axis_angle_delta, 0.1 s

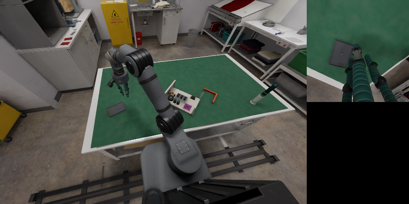R 570 243 172, -1 0 -100, -11 -99 0, 34. Base. Camera 12 153 766, 58 -13 -80, -22 -98 0

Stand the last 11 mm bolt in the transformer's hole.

position: 0.1 3.7 -2.1; rotation: 0.12 -0.19 -0.97 3.1
